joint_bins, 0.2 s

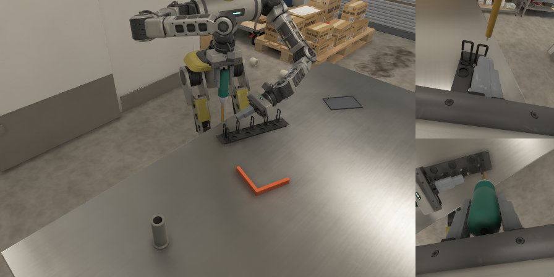R joints 105 45 -91 98 -79 98 53, 454 -203 1005, 1 0 -100, 0 -100 0, 36. L joints 49 17 -68 79 -71 39 -65, 453 -130 839, 1 -94 -34, -100 -1 0, 0. Torso joints 360. Base. Camera 1400 -678 1590, -72 32 -62, 40 92 0

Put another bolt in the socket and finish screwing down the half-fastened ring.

118 133 124 135 119 118 128 60 126 125 129 122 130 129 122 0 128 128 128 128
